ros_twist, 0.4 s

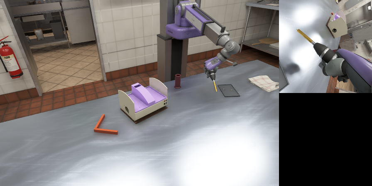R 586 -147 87, -41 10 -91, -5 -100 -8, 0, tips 36 65 102, 19 31 76, 6 29 74, -9 26 68, -20 28 64. Base. Camera 1528 -959 711, -80 26 -53, 35 93 -6

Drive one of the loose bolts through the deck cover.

twist: {linear: {x: -0.006, y: -0.095, z: 0.044}, angular: {x: -0.05, y: 0.19, z: 0.24}}
gripper: {position: 0.000}
thumb: {thumb_x: 0.000, thumb_y: 0.000, thumb_z: 0.000}
index: {index_x: 0.000, index_y: 0.000, index_z: 0.000}
middle: {middle_x: 0.000, middle_y: 0.000, middle_z: 0.000}
ring: {ring_x: 0.003, ring_y: -0.002, ring_z: 0.000}
little: {little_x: 0.000, little_y: 0.000, little_z: 0.000}
cmd_vel: {linear: {x: 0.000, y: 0.000}, angular: {z: 0.000}}
